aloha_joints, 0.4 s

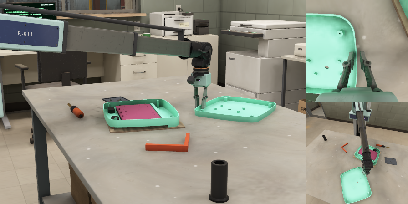R joints -20 81 270 270 -1 -81 -17, 976 336 24, 0 0 -100, -60 80 0, 16. Torso joints 675. Base. Camera 56 -1239 473, 40 89 -23, 91 -41 -1
[-0.354, 1.416, 0.270, 0.270, -0.019, -1.416, -0.295, 0.17, 0.675, 0.000, 0.000, 0.000]

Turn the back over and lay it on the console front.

[-0.353, 1.417, 0.270, 0.270, -0.018, -1.416, -0.295, 0.00, 0.675, 0.000, 0.000, 0.000]
